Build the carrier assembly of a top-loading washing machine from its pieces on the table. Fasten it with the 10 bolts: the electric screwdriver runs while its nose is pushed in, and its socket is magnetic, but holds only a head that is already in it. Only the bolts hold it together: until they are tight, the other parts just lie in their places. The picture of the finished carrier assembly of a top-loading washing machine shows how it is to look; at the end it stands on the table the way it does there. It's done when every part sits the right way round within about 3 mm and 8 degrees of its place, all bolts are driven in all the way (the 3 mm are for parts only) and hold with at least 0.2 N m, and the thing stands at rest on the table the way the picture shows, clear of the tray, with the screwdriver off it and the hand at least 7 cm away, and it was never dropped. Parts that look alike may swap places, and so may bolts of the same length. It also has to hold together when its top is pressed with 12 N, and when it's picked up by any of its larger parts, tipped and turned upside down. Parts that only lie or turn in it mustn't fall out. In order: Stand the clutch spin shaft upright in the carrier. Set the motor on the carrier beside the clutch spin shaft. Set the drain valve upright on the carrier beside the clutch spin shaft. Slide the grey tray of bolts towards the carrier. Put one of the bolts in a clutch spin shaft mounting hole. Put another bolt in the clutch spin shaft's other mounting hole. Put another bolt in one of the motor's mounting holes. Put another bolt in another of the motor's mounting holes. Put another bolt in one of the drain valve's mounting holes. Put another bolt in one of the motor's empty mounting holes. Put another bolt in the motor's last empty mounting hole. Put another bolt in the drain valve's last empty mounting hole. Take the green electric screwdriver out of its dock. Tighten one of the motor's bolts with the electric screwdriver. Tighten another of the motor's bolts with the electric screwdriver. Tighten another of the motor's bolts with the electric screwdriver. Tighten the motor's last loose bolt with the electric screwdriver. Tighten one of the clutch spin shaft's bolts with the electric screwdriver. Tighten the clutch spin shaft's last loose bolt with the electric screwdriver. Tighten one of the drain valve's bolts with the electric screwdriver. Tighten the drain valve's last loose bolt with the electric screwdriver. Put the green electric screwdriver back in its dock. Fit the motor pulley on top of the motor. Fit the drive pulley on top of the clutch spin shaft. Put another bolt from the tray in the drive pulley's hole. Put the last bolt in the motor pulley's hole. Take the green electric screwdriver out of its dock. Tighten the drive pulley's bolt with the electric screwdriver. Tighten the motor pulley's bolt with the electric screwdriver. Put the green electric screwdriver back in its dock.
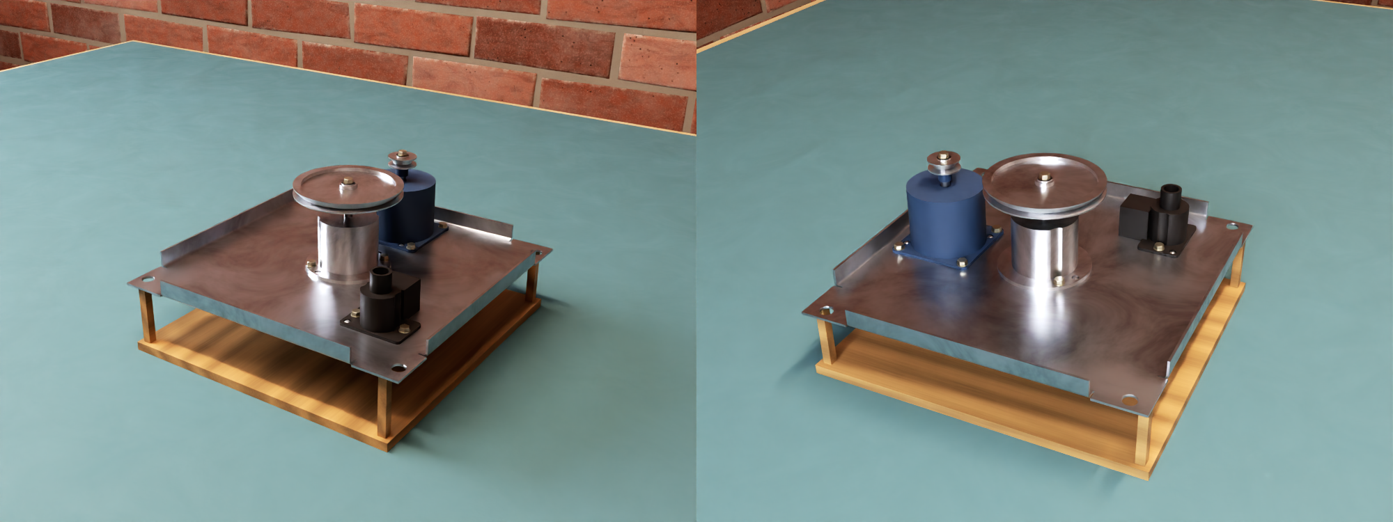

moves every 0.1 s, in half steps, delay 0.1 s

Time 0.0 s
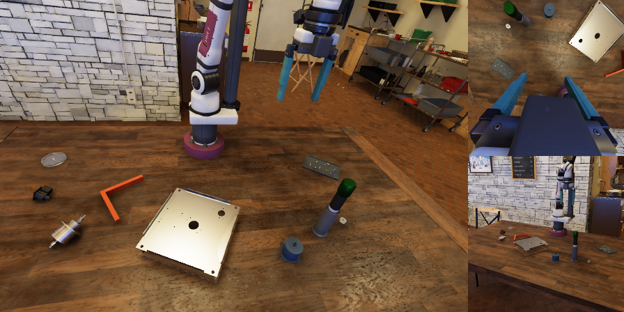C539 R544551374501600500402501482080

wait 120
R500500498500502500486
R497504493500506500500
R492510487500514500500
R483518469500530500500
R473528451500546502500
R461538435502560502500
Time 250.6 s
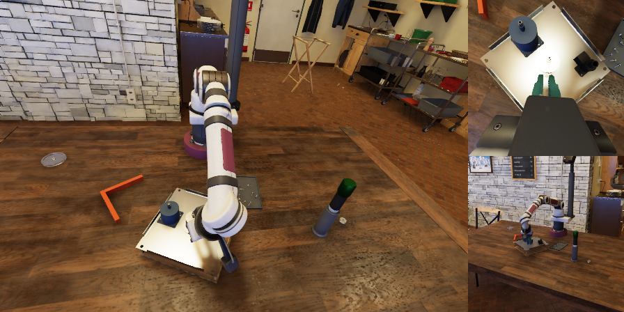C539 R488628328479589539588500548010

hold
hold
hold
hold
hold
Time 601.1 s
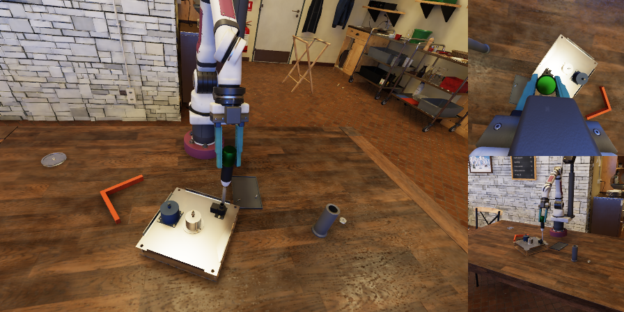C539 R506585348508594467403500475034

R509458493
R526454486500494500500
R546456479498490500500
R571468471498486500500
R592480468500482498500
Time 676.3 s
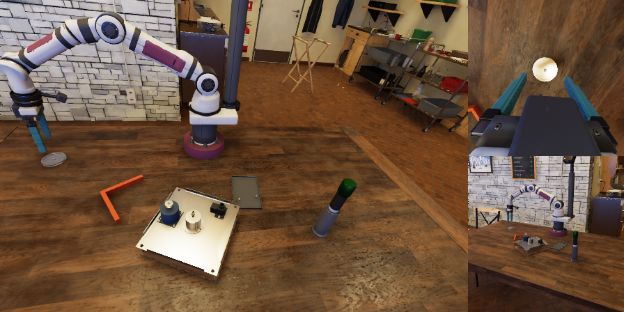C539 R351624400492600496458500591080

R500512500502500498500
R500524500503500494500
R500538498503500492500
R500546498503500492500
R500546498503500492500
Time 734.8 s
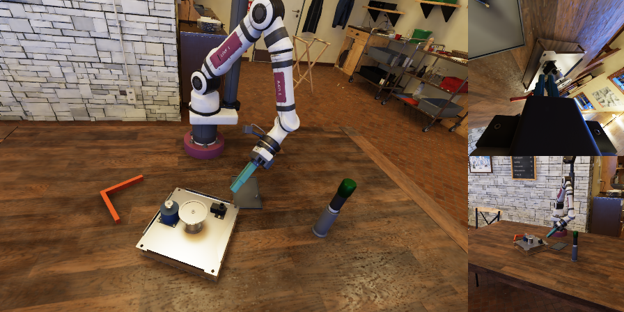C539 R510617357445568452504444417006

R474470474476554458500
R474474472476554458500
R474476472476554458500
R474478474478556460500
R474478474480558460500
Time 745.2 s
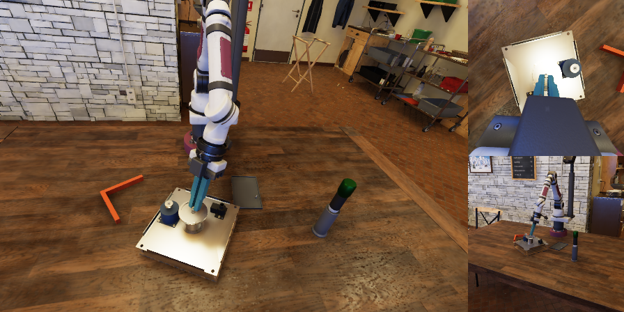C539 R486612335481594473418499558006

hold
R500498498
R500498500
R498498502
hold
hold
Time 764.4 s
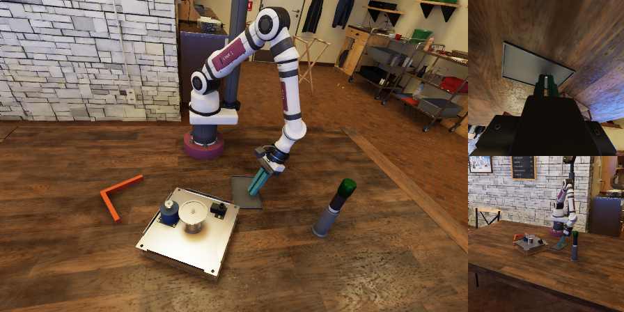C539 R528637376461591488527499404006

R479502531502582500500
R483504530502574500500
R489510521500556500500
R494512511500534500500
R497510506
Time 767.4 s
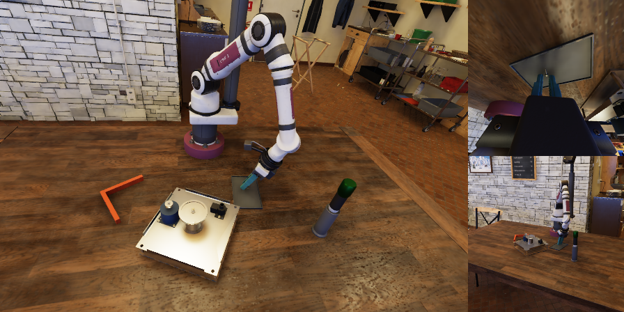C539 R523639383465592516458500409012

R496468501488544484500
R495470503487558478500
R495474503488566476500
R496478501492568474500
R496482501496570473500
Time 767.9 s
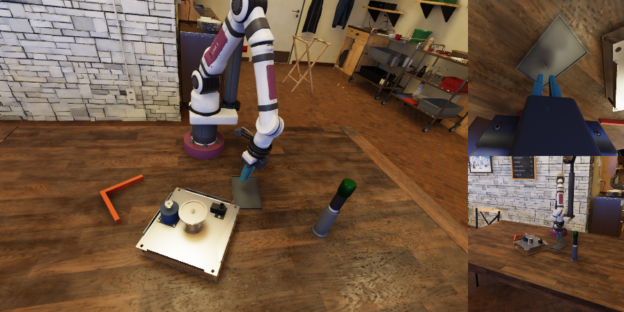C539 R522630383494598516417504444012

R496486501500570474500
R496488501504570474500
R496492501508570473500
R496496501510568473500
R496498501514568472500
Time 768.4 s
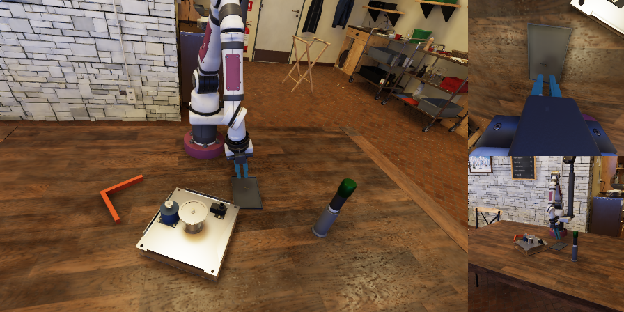C539 R520627383528595513404528505012

R496498501519566471500
R494498501523564469500
R496500499527564470500
R496500497529562468500
R496504497532558466500
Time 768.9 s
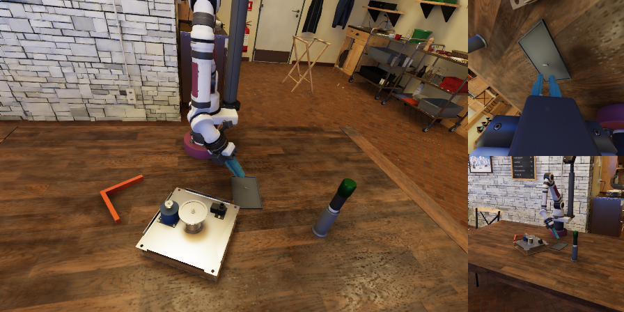C539 R518627383560580505436543564012

R495508495535556467500
R494512497540552466500
R494516499542550464500
R492520501544546462500
R491522503544542462500
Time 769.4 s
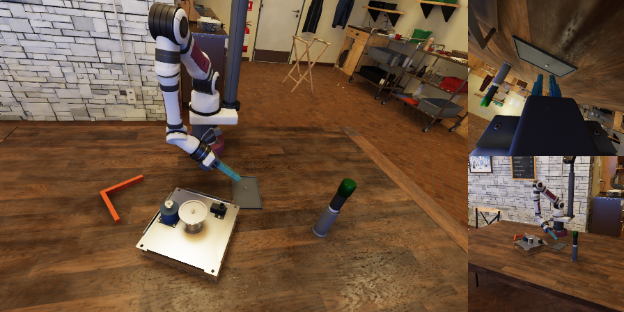C539 R516631382583555496488525596012

R492522501540534466500
R492520499533524473500
R496514499521514485500
R498508500509508493500
R500504500
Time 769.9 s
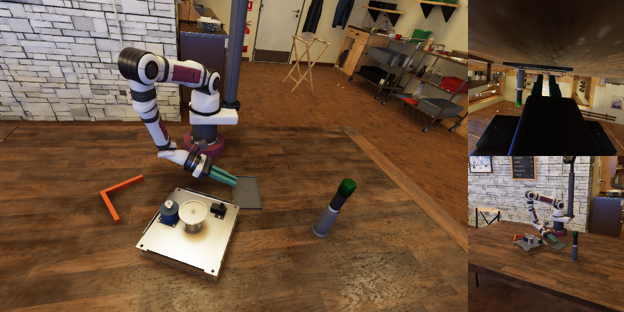C539 R515636382592537489511501599012

hold
hold
hold
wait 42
R506500499
R514500498
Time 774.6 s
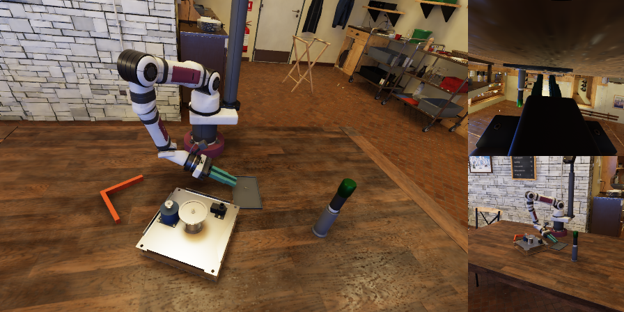C539 R515636382592538489512501599012

R527502498502502500500
R537504496502504500500
R537506496500504500500
R527510496
R515512496
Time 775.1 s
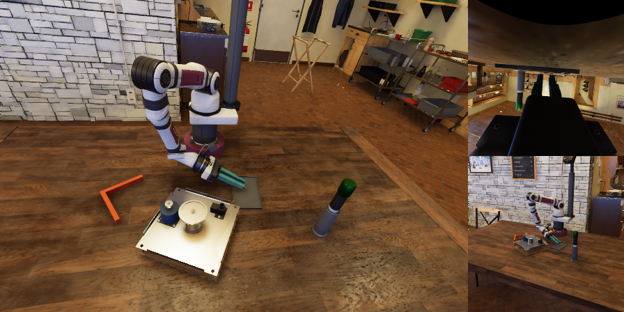C539 R523638381592538487513500599012

R507512497
hold
hold
R500500500500500500488
hold
hold
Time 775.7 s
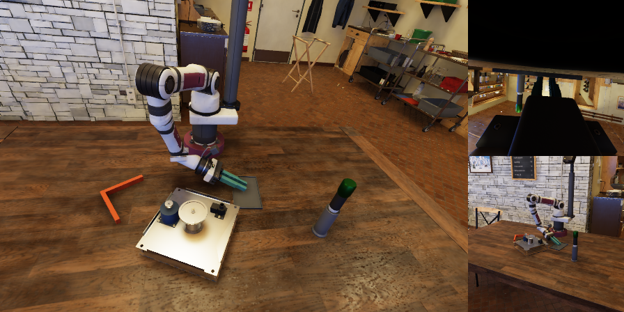C539 R524639381592538487514501599012

hold
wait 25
R500498500
R500494500
R499482496496494501500
R496468489490486502500
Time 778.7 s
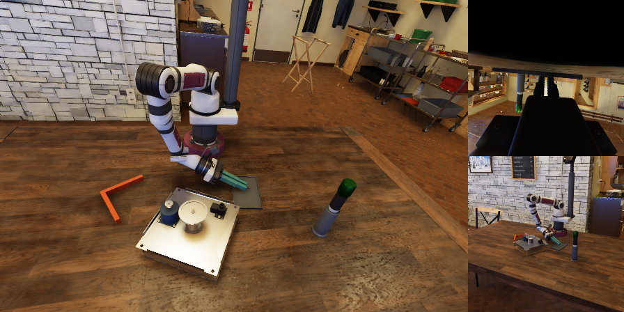C539 R524638381592538487513501599006

R487454478481474505500
R477448466470460508500
R466448458463450515500
R459450453458446520500
R453454452456446524500
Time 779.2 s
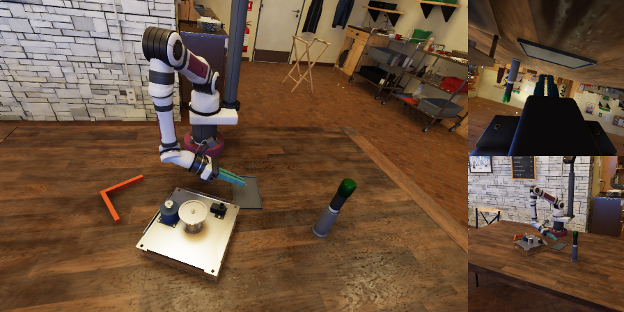C539 R518625373588547507479524595006

R449460452458446526500
R443466451457448530500
R437470452456450534500
R431472451454452535500
R427472450454452535500
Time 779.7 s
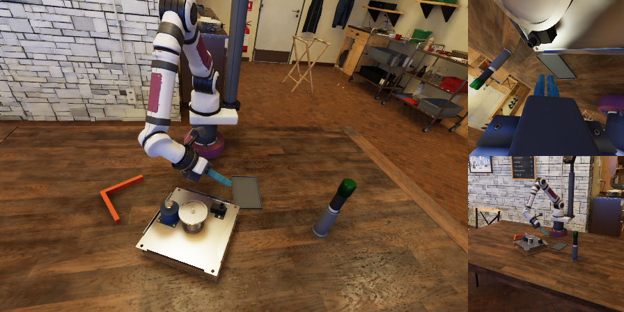C539 R504615360564574521431543559006

R425474450454454537500
R422474452453458541500
R418478453453458543500
R416480453453460543500
R422486458455464542500
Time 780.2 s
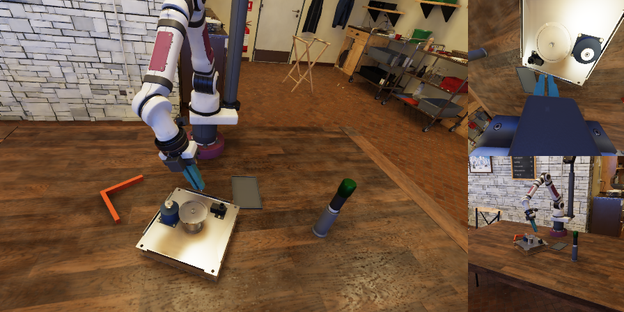C539 R486609349532595506406531514005

R429494465458468538500
R445504475467476529500
R466512485479486519500
R483514493490494511500
R494512499
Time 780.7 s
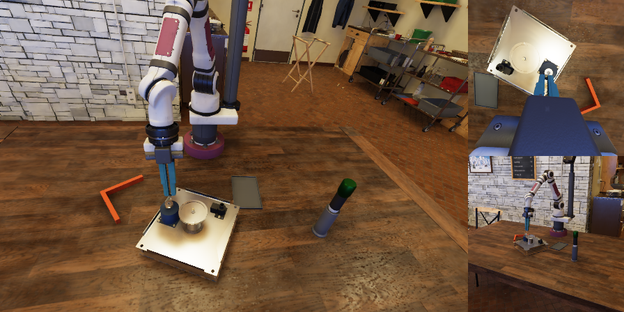C539 R469609341505597478401501483005

R498506500
R500502500
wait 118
R500502500
R500504498500498500500
hold
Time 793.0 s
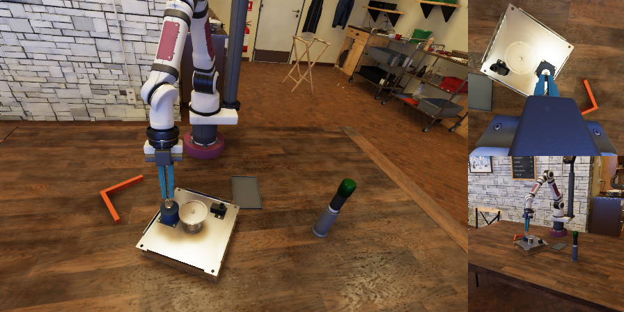C539 R469610341504597477401500483005

R500502500
R500504500
R500504500
R500504500
hold
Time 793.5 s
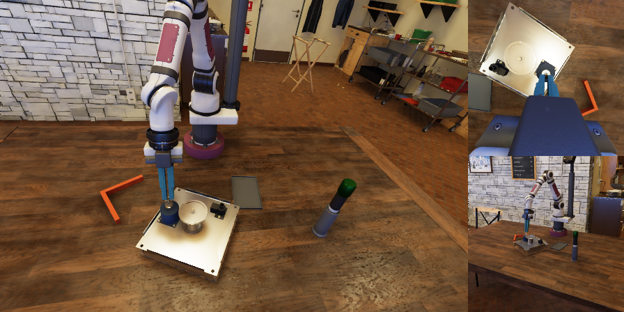C539 R469611341504597477402500482005

R500502500
R500502500
R500502500
R500502500
hold
hold
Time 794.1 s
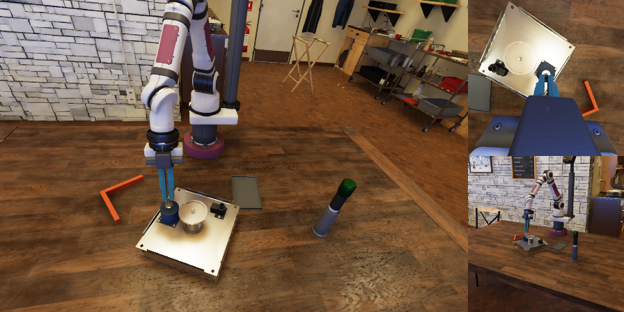C539 R469612341504597477402500482005

hold
hold
hold
hold
hold
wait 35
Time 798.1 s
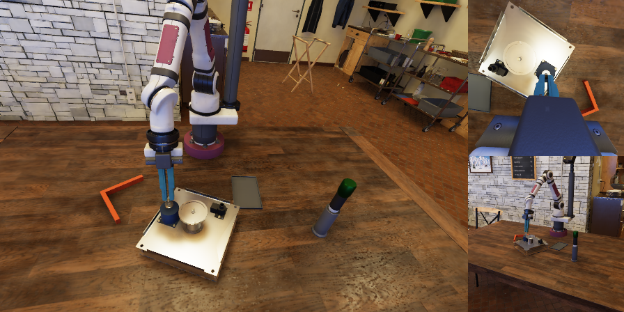C539 R469612341504597477402500482005

hold
hold
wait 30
R500502500
R500504500
R500504500
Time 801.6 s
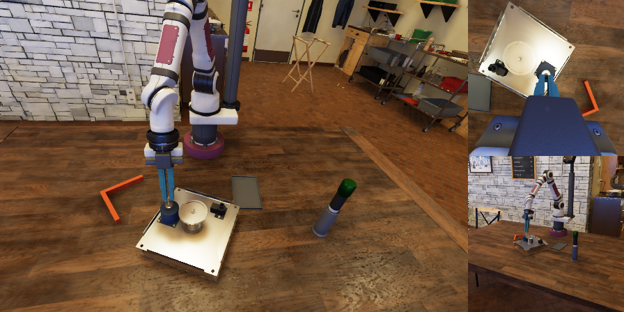C539 R469612341504597477402500482005

R500504502
R500504502
hold
hold
hold
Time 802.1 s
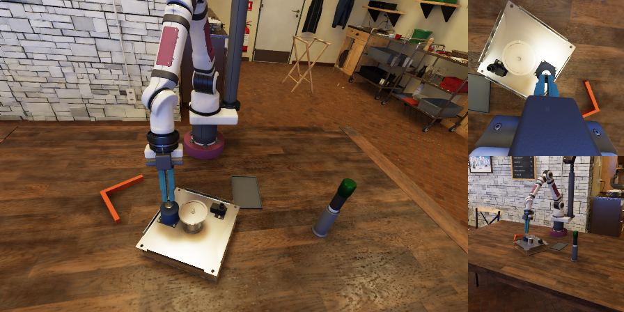C539 R469613341504597477402500482005

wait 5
R500500500500500500514
R500500500500500500505
hold
hold
hold
hold
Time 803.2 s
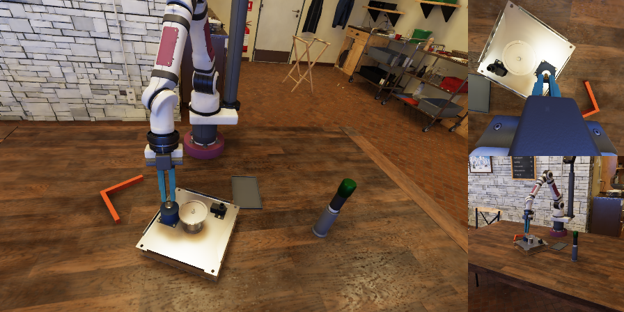C539 R469613341504597477402500482010

hold
hold
hold
hold
hold
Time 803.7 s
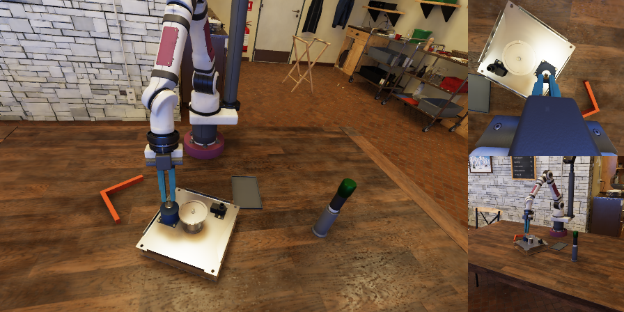C539 R469613341504597477402500482010

hold
hold
hold
hold
hold
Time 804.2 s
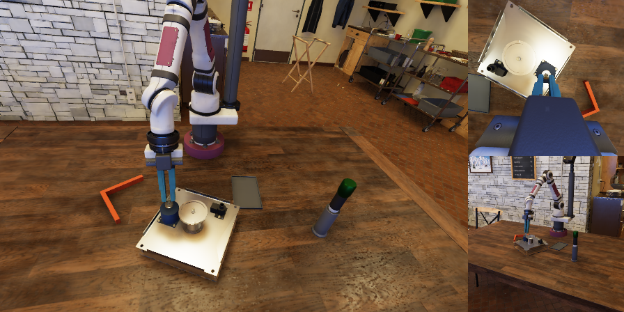C539 R469613341504597477402500482010

hold
hold
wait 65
R500498500
R500496500
R504488499
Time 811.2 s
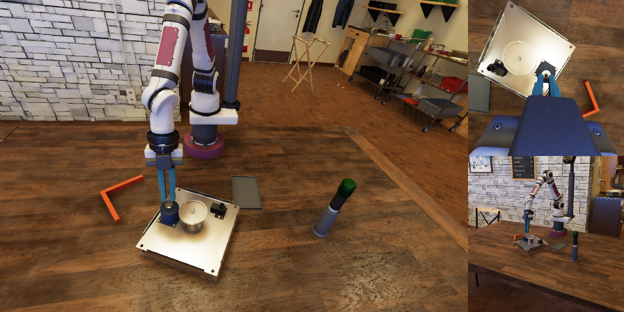C539 R469612341504597477402500482010

R513476494500498500500
R531470485500492500500
R552468476498486500500
R572468469496482499540
R587468463496480499540
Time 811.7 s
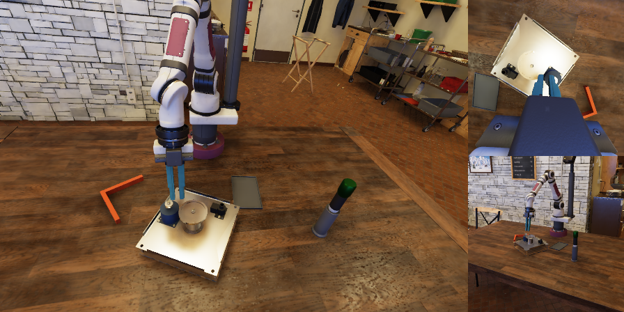C539 R480605336506597476404499474014

R595472464496478497540
R600474471496478497533
R600474479496478497500
R602474483497478495500
R603474488497476495500
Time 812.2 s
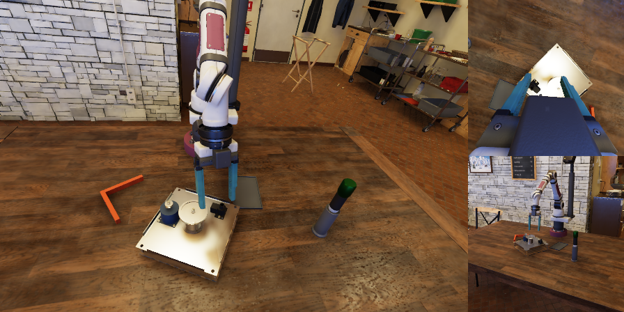C539 R503598329510596475410498457062

R604474492497478495500
R604476498497478495500
R603478502499478496500
R604478506499478496500
R604476510497480495500
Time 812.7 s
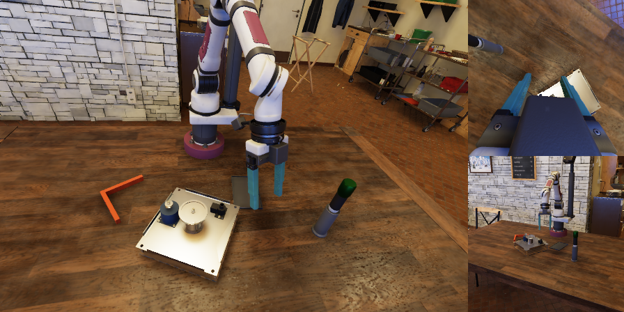C539 R533591329517596476421499439062

R603478516497480495500
R602480520497480495500
R601480526499480496500
R600480532499480496500
R598480535499480496500
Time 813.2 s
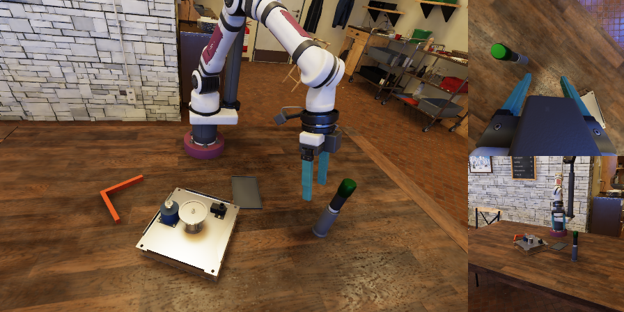C539 R560585335523595478433499426062

R593480539499482496500
R581484539499484496500
R566492532499486496500
R545496521501490496500
R523498510
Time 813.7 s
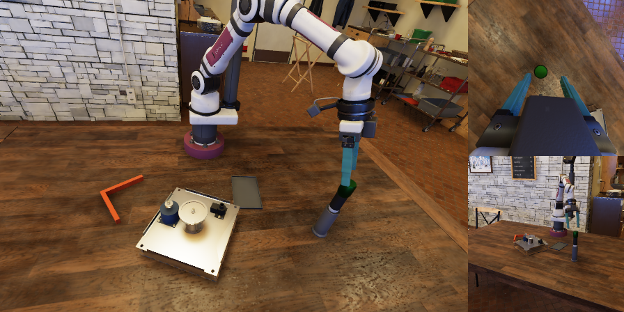C539 R579581343527594480443499418062

R510500504500498498500
hold
hold
hold
hold
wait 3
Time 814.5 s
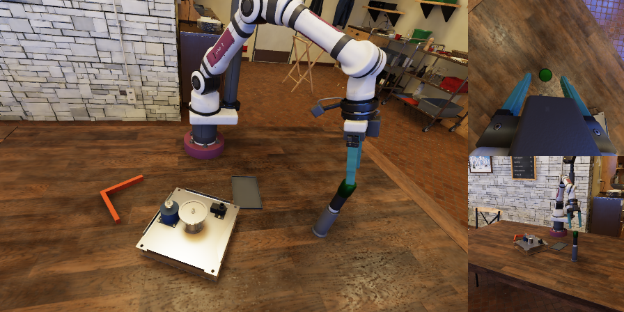C539 R580581344528594481444500417062

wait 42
R500500500500500500490
R500506500
R502512498
R505530497
R509548495
R511560494
R509564493
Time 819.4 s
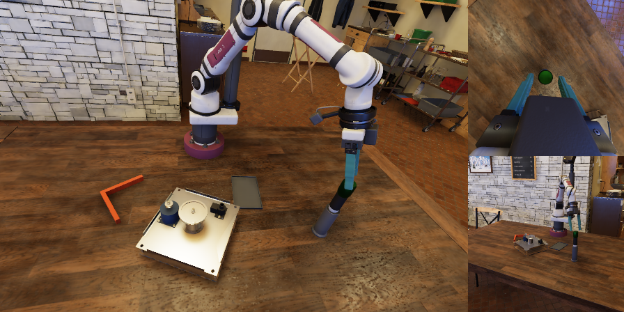C539 R582589343528594481444500417052

R507550495
R502532498
R500516500
hold
hold
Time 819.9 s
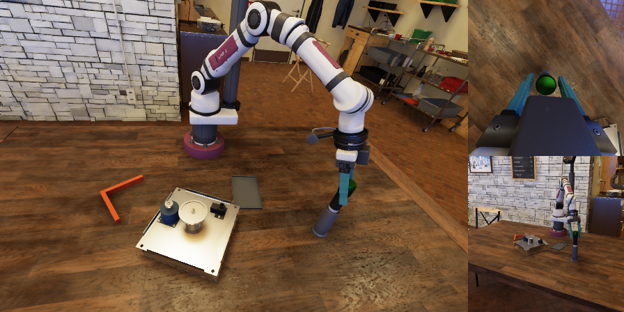C539 R583599342528594481444500417052

R500498500500500500460
R500498500500500500460
R500500500500500500460
R500500500500500500460
R500500500500500500490
R500500500500500500490
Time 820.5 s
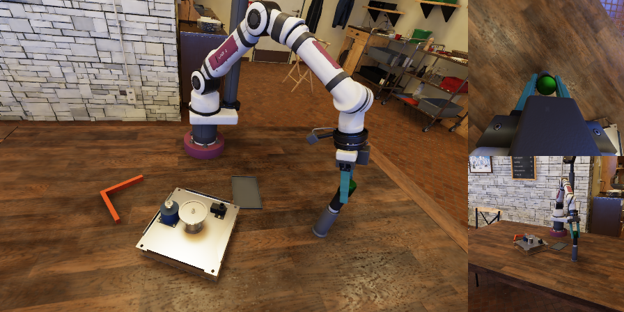C539 R583599342528594481444500417035

R500500500500500500490
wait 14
R500496500
R502488500
R502466500
R502442498
R500424498
R500414498
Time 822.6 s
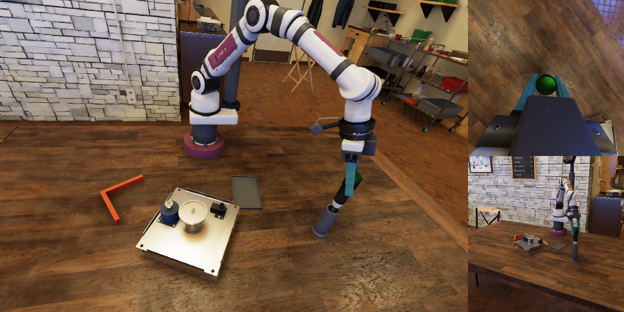C539 R583588342528594481444500417035

R502414498
R502422498
R502438498
R500458500
R500478500
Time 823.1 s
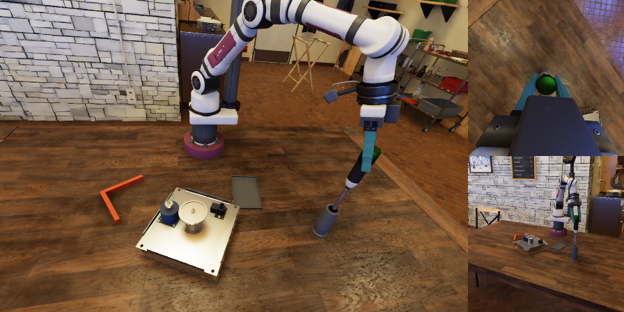C539 R583570342528594481444500417035

R500490500
hold
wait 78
R498498500
R493496495500502500500
R476494486500506500500
